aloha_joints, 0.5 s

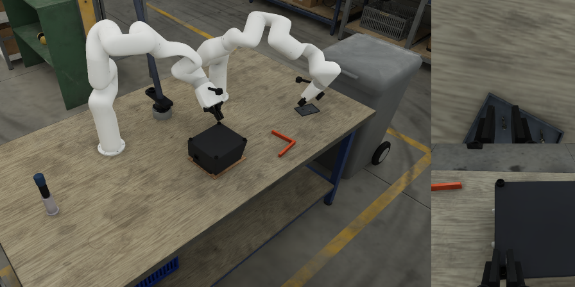R joints 46 7 25 132 -73 51 122, 349 80 159, 76 -1 -66, 1 -100 2, 6. L joints 11 44 -51 102 21 74 142, 441 598 54, -44 -7 -90, -17 99 1, 18. Camera 1377 -847 1172, -57 50 -65, 66 75 1
[0.197, 0.776, -0.883, 1.781, 0.375, 1.284, 2.474, 0.20, 0.794, 0.118, 0.433, 2.296, -1.269, 0.896, 2.138, 0.07]

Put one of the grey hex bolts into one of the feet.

[0.197, 0.776, -0.883, 1.781, 0.376, 1.283, 2.474, 0.20, 0.794, 0.130, 0.430, 2.297, -1.285, 0.892, 2.154, 0.00]
